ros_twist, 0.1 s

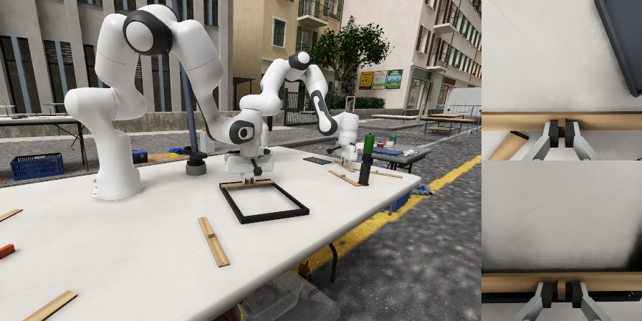R 320 72 39, -2 -1 -100, -36 -93 1, 22. L 375 742 21, -1 0 -100, -79 62 0, 7. Camera 1008 -524 355, -76 61 -25, 62 78 2

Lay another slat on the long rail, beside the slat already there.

right_twist: {linear: {x: -0.003, y: -0.001, z: 0.079}, angular: {x: 0.00, y: 0.00, z: 0.00}}
right_gripper: {position: 0.022}
left_twist: {linear: {x: 0.010, y: -0.002, z: 0.071}, angular: {x: 0.00, y: 0.00, z: 0.00}}
left_gripper: {position: 0.000}
